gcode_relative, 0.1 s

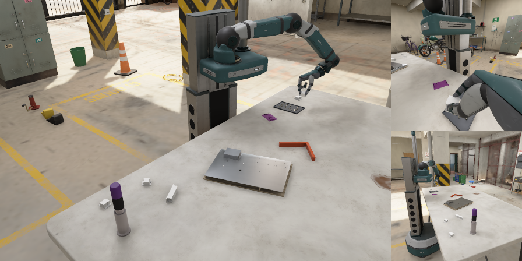R 181 414 112, 40 -54 -74, -80 -60 1, 5, tips 15 32 125, 15 61 126, 6 44 64. Base. Camera 1386 -898 815, -78 41 -48, 49 87 -4

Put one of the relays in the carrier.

G91 G1 X19.7 Y-8.0 Z-1.7 A0.0 B0.0 C-2.5 S0.0
